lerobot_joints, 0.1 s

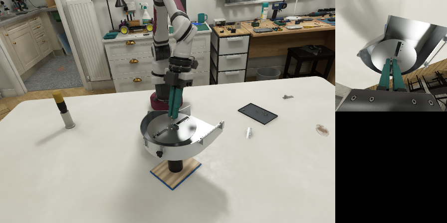R joints -13 19 100 -35 62 49, 429 37 225, 23 -21 -95, 67 74 0, 6. Camera 993 50 613, -83 -4 -56, 1 100 -9
{"j1.pos": -13.2, "j2.pos": 18.7, "j3.pos": 100.1, "j4.pos": -35.2, "j5.pos": 61.6, "j6.pos": 48.9, "grip.pos": 8}

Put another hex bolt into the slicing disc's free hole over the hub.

{"j1.pos": -13.1, "j2.pos": 18.8, "j3.pos": 100.4, "j4.pos": -35.2, "j5.pos": 61.0, "j6.pos": 49.1, "grip.pos": 0}
